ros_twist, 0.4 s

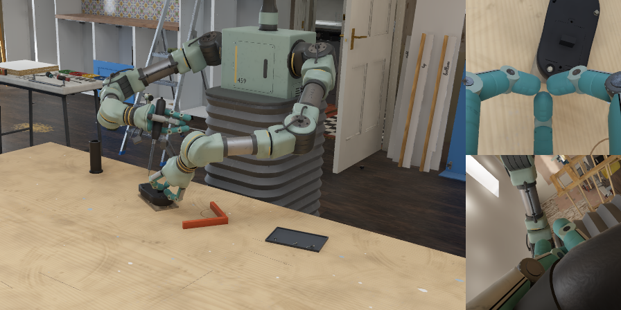R 405 -47 241, -35 94 -2, -86 -33 -40, 27, tips 0 27 135, 13 12 155, -17 9 156. L 538 2 73, -17 -70 -69, -87 -22 44, 8, tips 0 12 132, 10 -6 132, -10 -6 133. Base. Camera 1760 1157 689, -77 -57 -29, -60 80 3

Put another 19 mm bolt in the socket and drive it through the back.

right_twist: {linear: {x: -0.002, y: -0.005, z: -0.072}, angular: {x: -0.03, y: -0.01, z: 0.00}}
right_gripper: {position: 0.029}
right_thumb: {thumb_x: 0.000, thumb_y: 0.000, thumb_z: 0.000}
right_index: {index_x: 0.000, index_y: 0.000, index_z: 0.000}
right_middle: {middle_x: 0.004, middle_y: -0.001, middle_z: 0.000}
left_twist: {linear: {x: 0.040, y: -0.127, z: -0.040}, angular: {x: 0.05, y: 0.10, z: -0.01}}
left_gripper: {position: 0.008}
left_thumb: {thumb_x: 0.000, thumb_y: 0.000, thumb_z: 0.000}
left_index: {index_x: 0.000, index_y: 0.000, index_z: 0.000}
left_middle: {middle_x: 0.000, middle_y: 0.000, middle_z: 0.000}
cmd_vel: {linear: {x: 0.000, y: 0.000}, angular: {z: 0.000}}
